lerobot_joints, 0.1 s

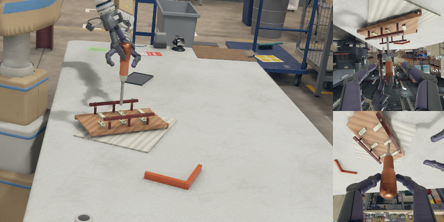R joints 118 7 -118 105 -59 -7 90, 462 -97 246, 45 6 -89, -13 99 0, 29, tips 0 -23 145, 0 22 145. L joints 72 38 -120 102 19 0 -24, 417 22 174, 35 -89 -31, 93 36 0, 60, tips 0 39 146, 0 -38 147. Torso joints 535. Base. Camera 1030 -1779 739, -22 91 -36, 96 27 9
{"right_j1.pos": 118.1, "right_j2.pos": 7.1, "right_j3.pos": -118.2, "right_j4.pos": 105.4, "right_j5.pos": -59.1, "right_j6.pos": -7.2, "right_j7.pos": 89.8, "right_grip.pos": 23, "right_thumb_x.pos": 0.0, "right_thumb_y.pos": -23.1, "right_thumb_z.pos": 145.1, "right_index_x.pos": 0.0, "right_index_y.pos": 22.3, "right_index_z.pos": 145.5, "left_j1.pos": 71.8, "left_j2.pos": 37.7, "left_j3.pos": -119.6, "left_j4.pos": 102.3, "left_j5.pos": 18.5, "left_j6.pos": 0.2, "left_j7.pos": -24.2, "left_grip.pos": 47, "left_thumb_x.pos": 0.0, "left_thumb_y.pos": 38.6, "left_thumb_z.pos": 146.3, "left_index_x.pos": 0.0, "left_index_y.pos": -37.6, "left_index_z.pos": 146.9, "t1.pos": 534.5, "forward.pos": 0.0, "left.pos": 0.0, "turn_left.pos": 0.0}

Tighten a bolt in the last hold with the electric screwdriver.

{"right_j1.pos": 117.5, "right_j2.pos": 6.9, "right_j3.pos": -118.4, "right_j4.pos": 105.7, "right_j5.pos": -59.0, "right_j6.pos": -8.1, "right_j7.pos": 90.0, "right_grip.pos": 11, "right_thumb_x.pos": 0.0, "right_thumb_y.pos": 0.5, "right_thumb_z.pos": 135.3, "right_index_x.pos": 0.0, "right_index_y.pos": -9.2, "right_index_z.pos": 131.0, "left_j1.pos": 71.8, "left_j2.pos": 37.6, "left_j3.pos": -119.6, "left_j4.pos": 102.4, "left_j5.pos": 18.5, "left_j6.pos": 0.1, "left_j7.pos": -24.2, "left_grip.pos": 47, "left_thumb_x.pos": 0.0, "left_thumb_y.pos": 38.8, "left_thumb_z.pos": 146.3, "left_index_x.pos": 0.0, "left_index_y.pos": -37.1, "left_index_z.pos": 146.9, "t1.pos": 534.6, "forward.pos": -0.1, "left.pos": 0.2, "turn_left.pos": 0.0}
